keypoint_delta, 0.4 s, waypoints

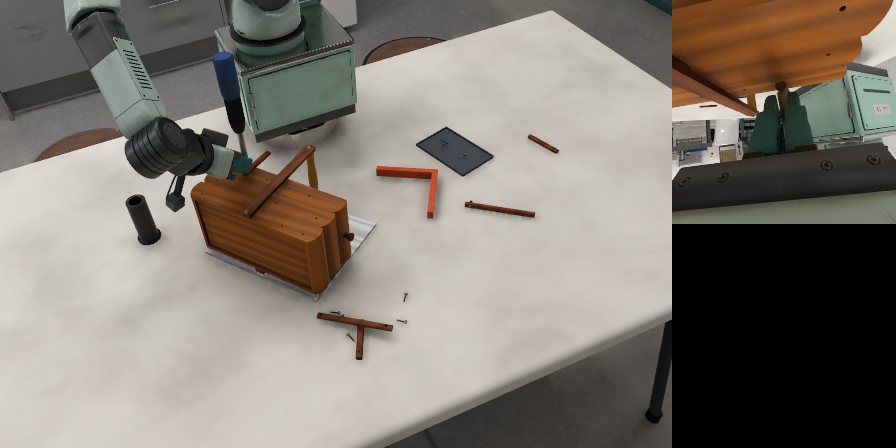R -231 733 906, 38 68 63, -86 0 51, 10. Camera 920, -5 70 71, 100 8 0

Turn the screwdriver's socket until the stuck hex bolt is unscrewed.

R529499487445500532457500511
